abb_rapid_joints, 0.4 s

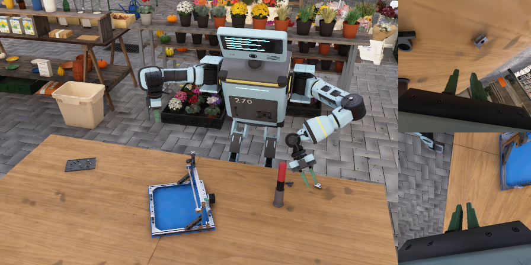R joints 128 64 -75 96 -84 112 -81, 495 -402 262, -2 0 -100, 90 43 -2, 11. L joints 129 48 -123 116 44 -88 85, 542 347 60, 48 52 -71, -23 85 47, 27. Torso joints 356. Base. Camera 1998 261 1190, -81 -25 -53, -28 96 -2
T_ROB_R: MoveAbsJ [128.1,63.7,-75.0,96.3,-83.9,111.5,-81.0], vmax, fine, tool0;
T_ROB_R: g_MoveTo 11.0;
T_ROB_L: MoveAbsJ [129.5,48.1,-123.3,116.4,43.6,-87.7,84.5], vmax, fine, tool0;
T_ROB_L: g_MoveTo 27.0;
Set_torso [355.8];
Set_base [0.0,0.0,0.0];

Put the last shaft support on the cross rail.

T_ROB_R: MoveAbsJ [128.1,63.6,-75.1,96.3,-83.9,111.5,-80.9], vmax, fine, tool0;
T_ROB_L: MoveAbsJ [133.1,58.7,-122.7,120.5,50.4,-76.8,68.5], vmax, fine, tool0;
